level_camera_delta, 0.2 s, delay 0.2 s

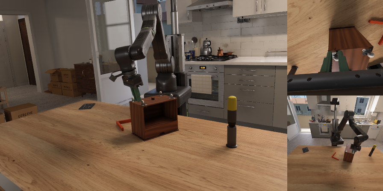R -50 283 1140, 19 97 16, -53 -4 85, 14. Base. Camera 503, -2 23 97, 100 7 0

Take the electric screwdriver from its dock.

R507497505500500500500 B500500500
